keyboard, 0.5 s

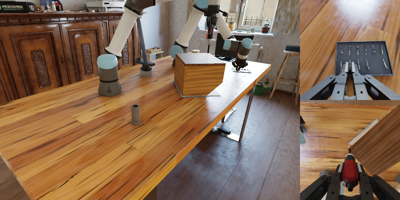R 410 127 1370, 1 100 0, -61 1 -79, 30. L 754 459 1600, 15 84 53, 96 0 -27, 6. Camera 489, 0 43 90, 100 -1 0

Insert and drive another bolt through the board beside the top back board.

R> a8 r22 s7 x10 L> a15 r26 s10 k3 j1 x6
